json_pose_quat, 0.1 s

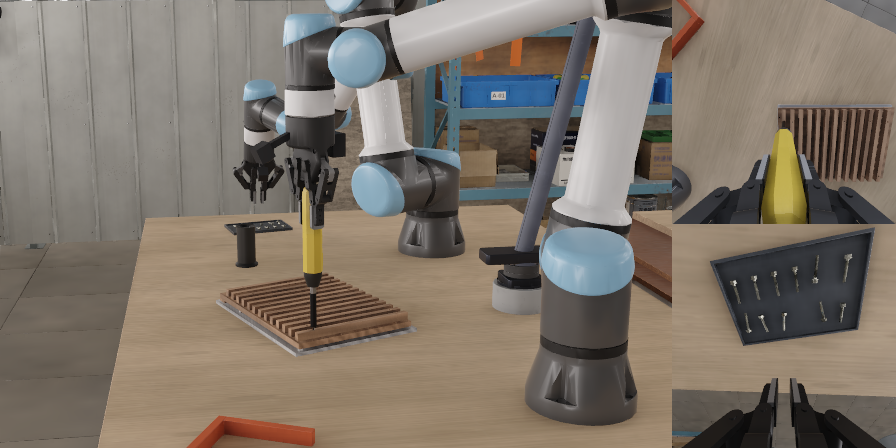R 423 -766 73, 1 -31 -95, 100 5 0, 12. L 399 156 227, 0 -1 -100, 37 -93 0, 29. Camera 569 1569 539, -14 -96 -23, -99 15 0
{"right": {"position": [0.423, -0.766, 0.073], "rotation": [0.115, 0.679, 0.716, -0.110], "gripper": 0.012}, "left": {"position": [0.399, 0.156, 0.227], "rotation": [0.002, 0.982, 0.187, -0.002], "gripper": 0.029}}

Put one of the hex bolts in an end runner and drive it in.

{"right": {"position": [0.423, -0.767, 0.073]}, "left": {"position": [0.399, 0.156, 0.225], "rotation": [0.000, 0.982, 0.187, -0.002], "gripper": 0.019}}
